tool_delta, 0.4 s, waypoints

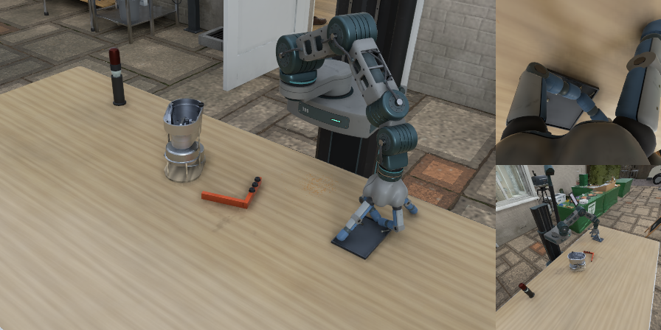R 364 886 1092, -1 100 -1, 49 0 -87, 0, tips 0 -9 128, 121 0 141, 0 9 127, -122 0 140. Base. Camera 888, 2 54 84, 100 -3 0

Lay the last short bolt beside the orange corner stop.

R500500491500500500500t500500499i499500502m500499499r502500503 B500500500
